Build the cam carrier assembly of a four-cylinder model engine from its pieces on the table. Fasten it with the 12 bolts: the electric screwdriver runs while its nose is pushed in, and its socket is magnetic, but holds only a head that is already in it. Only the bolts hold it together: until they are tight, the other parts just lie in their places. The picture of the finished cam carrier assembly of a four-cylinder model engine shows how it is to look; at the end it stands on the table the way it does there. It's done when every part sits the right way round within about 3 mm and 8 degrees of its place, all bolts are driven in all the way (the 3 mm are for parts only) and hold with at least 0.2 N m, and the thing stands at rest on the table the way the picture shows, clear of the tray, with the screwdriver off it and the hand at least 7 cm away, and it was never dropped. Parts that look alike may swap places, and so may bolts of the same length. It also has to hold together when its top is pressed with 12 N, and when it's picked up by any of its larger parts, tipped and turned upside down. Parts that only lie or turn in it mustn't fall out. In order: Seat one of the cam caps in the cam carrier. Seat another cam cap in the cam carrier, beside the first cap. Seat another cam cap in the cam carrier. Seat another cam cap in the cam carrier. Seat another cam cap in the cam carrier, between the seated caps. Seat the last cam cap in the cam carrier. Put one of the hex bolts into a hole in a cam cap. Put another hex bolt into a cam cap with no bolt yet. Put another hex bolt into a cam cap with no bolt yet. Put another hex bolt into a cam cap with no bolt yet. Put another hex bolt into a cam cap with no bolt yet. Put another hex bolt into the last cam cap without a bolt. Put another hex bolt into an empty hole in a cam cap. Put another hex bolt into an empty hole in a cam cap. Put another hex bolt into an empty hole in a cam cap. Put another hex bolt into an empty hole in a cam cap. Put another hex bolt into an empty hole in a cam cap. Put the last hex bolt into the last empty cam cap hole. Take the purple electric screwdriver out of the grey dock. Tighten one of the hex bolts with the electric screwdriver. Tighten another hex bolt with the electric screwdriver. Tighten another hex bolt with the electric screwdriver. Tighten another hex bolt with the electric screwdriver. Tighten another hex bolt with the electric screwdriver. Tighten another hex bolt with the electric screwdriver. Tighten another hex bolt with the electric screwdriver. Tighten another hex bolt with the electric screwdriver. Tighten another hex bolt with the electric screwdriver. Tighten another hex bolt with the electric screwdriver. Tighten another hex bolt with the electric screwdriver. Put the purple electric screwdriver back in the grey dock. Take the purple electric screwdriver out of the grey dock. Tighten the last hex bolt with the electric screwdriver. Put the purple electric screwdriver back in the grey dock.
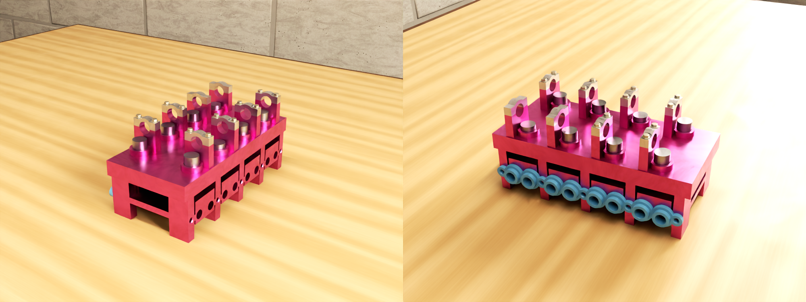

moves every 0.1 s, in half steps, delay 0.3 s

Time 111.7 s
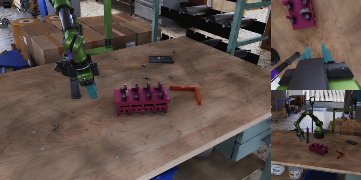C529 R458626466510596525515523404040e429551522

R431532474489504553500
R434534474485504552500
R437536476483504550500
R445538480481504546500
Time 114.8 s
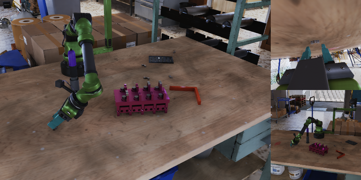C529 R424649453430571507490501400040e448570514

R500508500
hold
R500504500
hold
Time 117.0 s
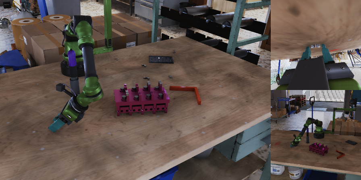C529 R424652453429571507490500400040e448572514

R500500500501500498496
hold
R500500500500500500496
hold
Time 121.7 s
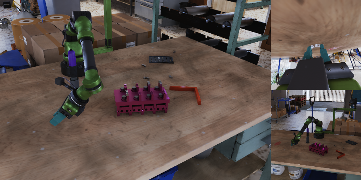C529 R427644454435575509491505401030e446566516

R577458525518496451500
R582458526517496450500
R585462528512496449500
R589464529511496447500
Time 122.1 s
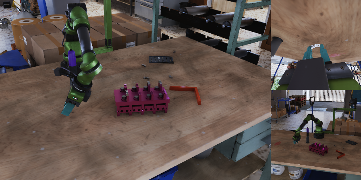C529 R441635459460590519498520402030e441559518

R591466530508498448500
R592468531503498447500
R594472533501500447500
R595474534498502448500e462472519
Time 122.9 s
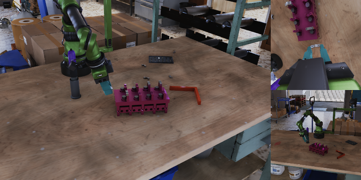C529 R481621473534591524519519404030e428547526

R568500523488510463500
R550510517491510473500
R531518512494508482500
R519526508496504489500
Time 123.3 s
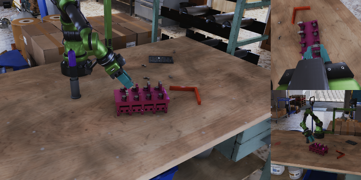C529 R499619479563576514517505402030e423543529

R510530503
R504530501
R500524500
R499518502
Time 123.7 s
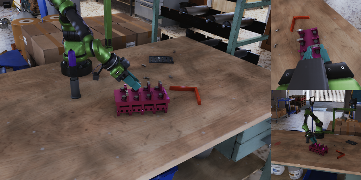C529 R504624481570570509514500401030e421545527

hold
R500502500
hold
hold
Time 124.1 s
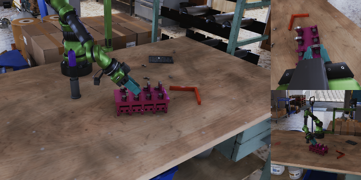C529 R504628481570570509514500401030e421547526

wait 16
R500502500
R498506499
R498512499
R498512499
R500510500
R500508500
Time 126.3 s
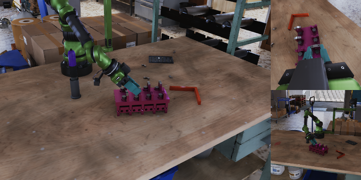C529 R504629481570571510514500401030e421547525

R500506500
R500504500
hold
R500502500
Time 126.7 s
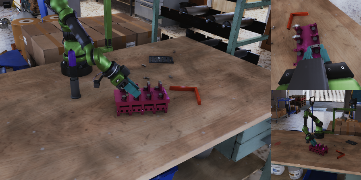C529 R504631481570570509514500401030e421548524

R500502500
hold
hold
hold
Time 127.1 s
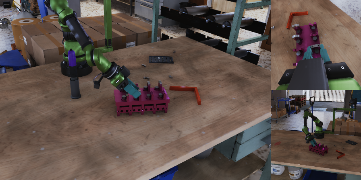C529 R504632481570571509514500401030e421549524

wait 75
R500502500502500501515
R500502500502500501510
R500500500500500500500
hold
hold
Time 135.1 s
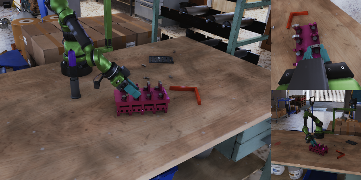C529 R504632481570571510514500401030e421549524

hold
R500494500
R500484500
R500468500
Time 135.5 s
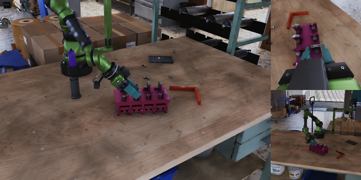C529 R504632481570571510514500401040e421549524

R500454500
R500452503
R501456506500498503500
R503464510502492504500
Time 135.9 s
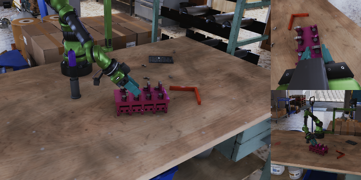C529 R504625481570571510514500401040e421546527

R505472516505486509500
R505480526506478515500
R507484536507470521500
R507490546507466526500
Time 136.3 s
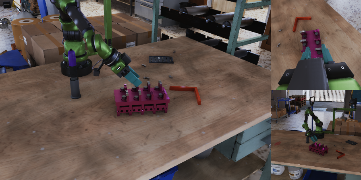C529 R504617483567573515519503402040e423543530

R510496556508462532500
R512502560506460535500
R512506563500462536500
R511512567496464538500
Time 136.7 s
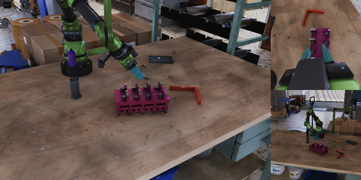C529 R506615493546583533541513410040e432544530

R511516567492464539500
R513518568488464539500
R511520570482466536500
R511524570479466534500
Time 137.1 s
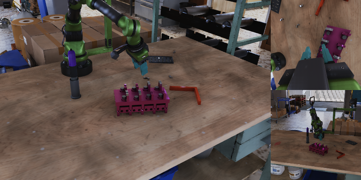C529 R508617507510592539559526424040e444545532

R513528571474468533500
R513530568471468531500
R513530568466470527500
R513532568463470522500
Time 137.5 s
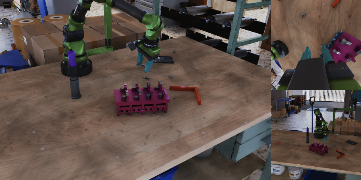C529 R511622522477595522569532435040e457544540

R511534567461470518500
R511536567457472512500
R512538565457472507500
R510540561458472502500
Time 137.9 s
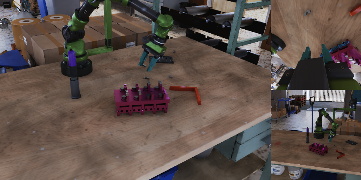C529 R513629537460591489578528444040e467544552

R508542557458472498500
R509538550462474493500
R507532536471480492500
R503528525479486494500
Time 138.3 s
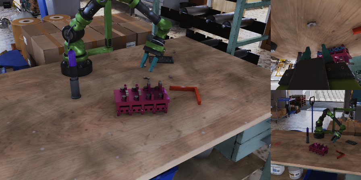C529 R516638550464580452588513455040e475546565

R504526518487490495500
R504522511
R501518506498498499500
R499512502
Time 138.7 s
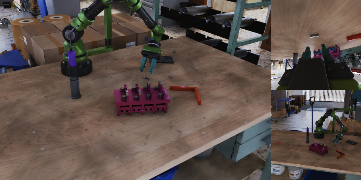C529 R517644557474571435594501465040e480549573

R500506500
R500502500
hold
hold
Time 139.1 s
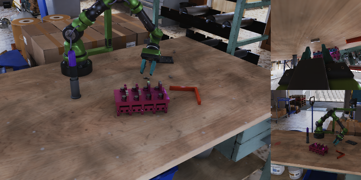C529 R517647557476571434594500466040e482551574

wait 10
R500502500
R503510500
R503516500
R501516498
R500512500
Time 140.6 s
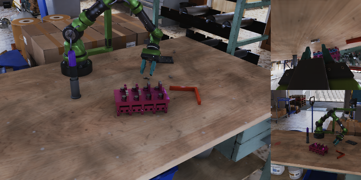C529 R517648557475571434594501466040e482551574

R500510500
R500508500
R500506500
R500504500
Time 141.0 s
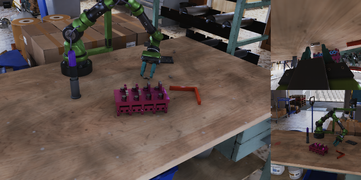C529 R517651557475571434594501466040e484553574

hold
R500502500
hold
hold
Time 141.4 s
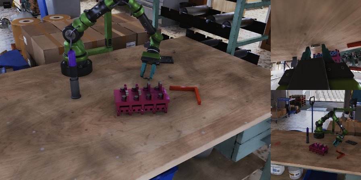C529 R517652557475571434594501466040e484554574

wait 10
R500502500500500500496
hold
hold
R500500500500500500496
R500500500500500500496
R500500500500500500496
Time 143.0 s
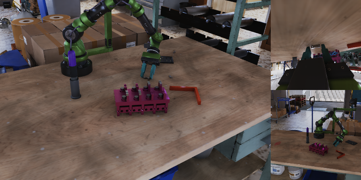C529 R517652557475571434594501466036e484554574

R500498500500500500496
R500500500500500500496
R500500500
hold
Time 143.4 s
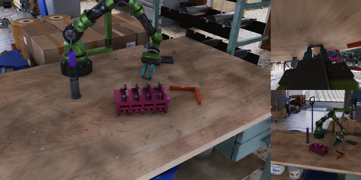C529 R517652557475571434594501466030e484554574

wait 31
R500498500
R500488500
R500476500
R501468496502504501500
R501462488505508504500
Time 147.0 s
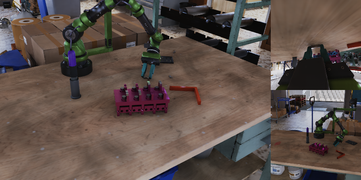C529 R517652557475571434594501466030e484553574

R504460478512514507500
R505460471521522509500
R506458459531528509500
R507454449537532508500
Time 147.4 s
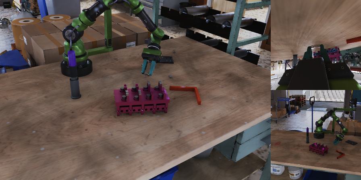C529 R518643555470573439592505460030e480549572

R507454442540534504500
R510458439541534499500
R509460436539534492500
R509462436538532487500
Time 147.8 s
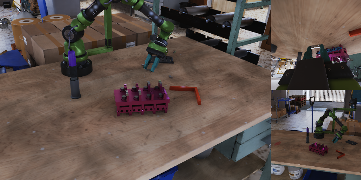C529 R519635546456582464582520446030e477549561

R509464436538532481500e473514433
R510466435536532477500
R509470433531534473500
R510472435527534468500
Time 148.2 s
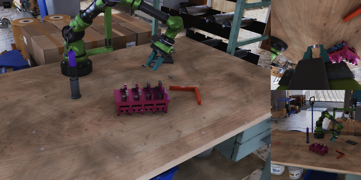C529 R521626532458591502568533435030e473552548

R512476433523532464500
R510478432517532462500
R509482433514534460500
R509484436509534459500
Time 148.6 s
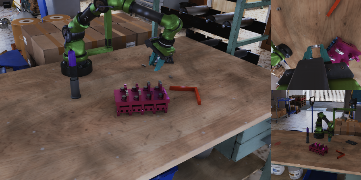C529 R524619518482593531559535427030e465555535

R511488437505534458500
R510490439499534459500
R508496441496536459500
R509502443492536461500
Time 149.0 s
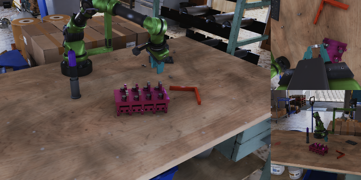C529 R526616504519590540548526417030e452553528

R508510451490534464500
R506514459488530470500
R505516468489524479500
R503520477491518483500
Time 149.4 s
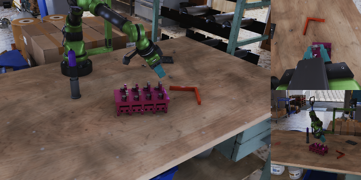C529 R528615491554580527530512405030e440549526

R501526486493512489500
R502532491497506495500
R502534494
R500534497
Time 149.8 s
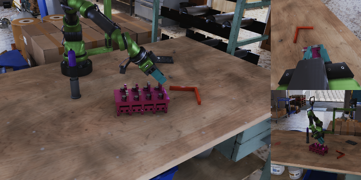C529 R529620485570571510514500401030e434549524

R500526500
R500518500
R500510500
R500504500
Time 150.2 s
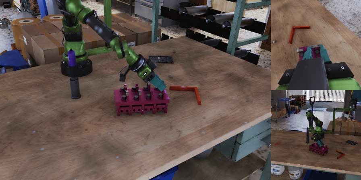C529 R529627484570571510514500401030e434553522

hold
hold
hold
hold
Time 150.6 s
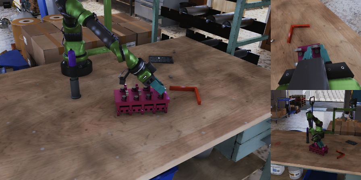C529 R529628484570571509514500401030e434553521

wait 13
R500502500
R500506500
R500510500
R500510500
R500510500
R500508500
R500506500
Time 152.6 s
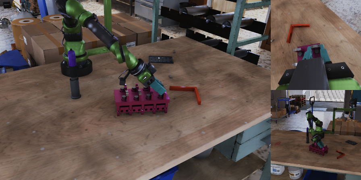C529 R529630484570571509514500401030e434554520

R500504500
hold
R500502500
hold
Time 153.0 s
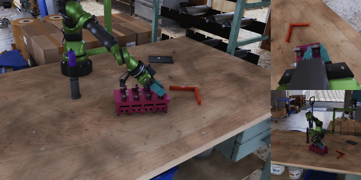C529 R529631484570571509514500401030e434555520

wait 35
R500500500500500500514
R500502500500500500510
hold
hold
hold
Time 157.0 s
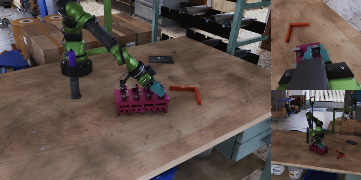C529 R529632484570571509514500401030e434555520

hold
R500496500
R502486501
R502476501
R500464500
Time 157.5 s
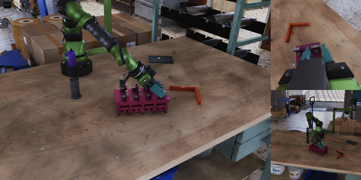C529 R529632484570571509514500401040e434555520

R500456500
R499458504
R500466513502496501500
R500476520505490504500
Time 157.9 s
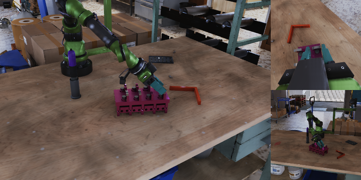C529 R529626484570571509514500401040e434551523

R500484526508484509500
R500490536512478514500
R501492551514472518500
R497492569514466524500
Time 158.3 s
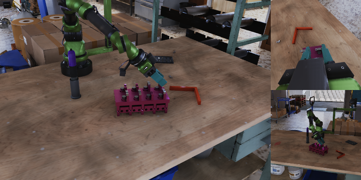C529 R529619487568572514518502402040e435549525

R497496582515462529500
R497500589511462534500
R495504595509464537500
R494506599504466541500
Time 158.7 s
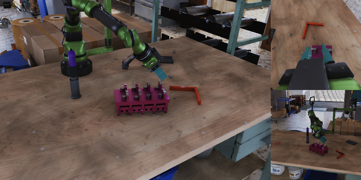C529 R529617500551579535538516409040e443550526

R492510601498468542500
R492512601494470541500
R491516599491472541500
R491516597486474540500
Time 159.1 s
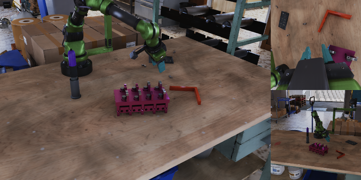C529 R528618520515586548554534423040e455550532

R489518595482476536500
R489520593479480534500
R487524591474482533500
R485526590469482529500
